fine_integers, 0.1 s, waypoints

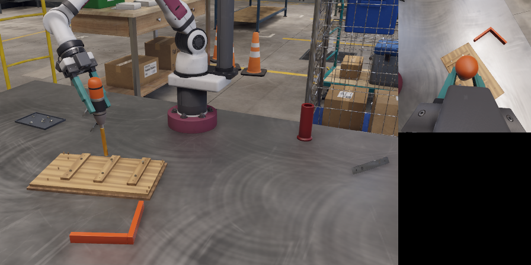R 394 -71 950, 16 56 -82, 94 -35 -6, 34. Camera 1176 582 1318, -82 -39 -41, -42 91 -1
39397,-7136,95008,-22079,-15023,-6542,3440

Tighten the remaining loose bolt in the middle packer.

37811,-5583,94495,-21940,-15335,-7213,0
